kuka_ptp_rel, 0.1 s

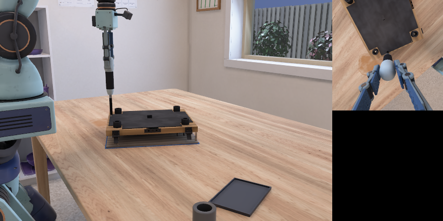R joints -5 19 40 107 -14 58 83, 378 281 268, 0 2 -100, -54 -84 -1, 35. Torso joints 354. Base. Camera -43 -867 375, 48 84 -24, 87 -50 -1

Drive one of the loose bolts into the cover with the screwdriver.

PTP_REL {A1 -0.31, A2 0.19, A3 -0.04, A4 -0.25, A5 -0.12, A6 0.10, A7 0.28}
GRIP(25.5)
